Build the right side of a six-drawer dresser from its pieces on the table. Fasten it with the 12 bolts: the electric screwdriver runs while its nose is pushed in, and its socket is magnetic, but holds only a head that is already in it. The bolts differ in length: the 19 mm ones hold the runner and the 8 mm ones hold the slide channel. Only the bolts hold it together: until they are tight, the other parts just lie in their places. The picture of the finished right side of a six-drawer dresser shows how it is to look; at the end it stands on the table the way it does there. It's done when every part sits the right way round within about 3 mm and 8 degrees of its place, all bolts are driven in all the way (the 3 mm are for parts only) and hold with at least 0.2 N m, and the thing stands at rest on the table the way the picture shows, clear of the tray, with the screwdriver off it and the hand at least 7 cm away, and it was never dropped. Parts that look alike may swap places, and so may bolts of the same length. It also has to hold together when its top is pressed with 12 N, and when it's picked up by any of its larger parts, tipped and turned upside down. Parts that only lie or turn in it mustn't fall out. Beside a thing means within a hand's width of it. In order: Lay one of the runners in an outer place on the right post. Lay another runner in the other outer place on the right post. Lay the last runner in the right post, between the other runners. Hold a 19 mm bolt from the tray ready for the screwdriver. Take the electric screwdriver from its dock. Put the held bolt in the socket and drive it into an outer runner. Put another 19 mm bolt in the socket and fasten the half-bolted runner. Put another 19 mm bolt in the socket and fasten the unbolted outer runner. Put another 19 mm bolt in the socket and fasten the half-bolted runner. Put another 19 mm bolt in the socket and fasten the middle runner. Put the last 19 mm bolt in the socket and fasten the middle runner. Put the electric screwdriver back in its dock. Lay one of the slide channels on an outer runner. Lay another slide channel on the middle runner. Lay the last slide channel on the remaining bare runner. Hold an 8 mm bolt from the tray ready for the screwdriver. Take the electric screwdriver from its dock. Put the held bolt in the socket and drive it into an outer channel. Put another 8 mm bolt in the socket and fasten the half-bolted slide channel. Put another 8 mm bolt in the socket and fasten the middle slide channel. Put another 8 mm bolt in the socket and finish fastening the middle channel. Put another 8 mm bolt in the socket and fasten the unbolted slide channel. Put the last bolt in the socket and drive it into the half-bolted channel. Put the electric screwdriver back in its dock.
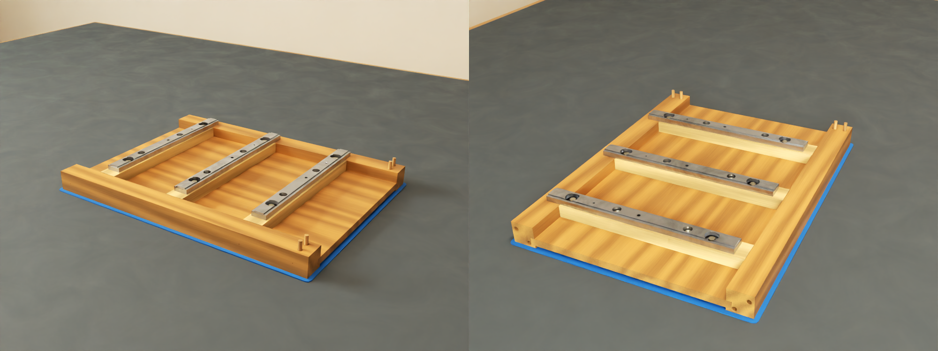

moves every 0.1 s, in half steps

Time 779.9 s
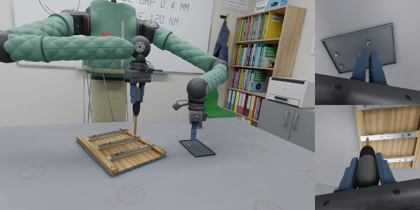C513 R485545444500600500435500424031e359497440 L548581445503600501512499599007e598506558

R498510501
R496504502
R496502502
R496502502
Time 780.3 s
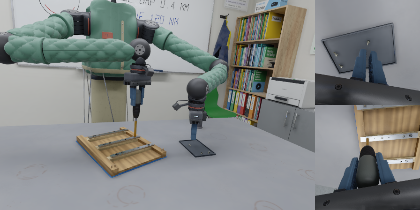C513 R485548444500600500435499424031e359498440 L548581445503600501512499599007e598506558

R499500503
R499500503
hold
R496498502501500497500
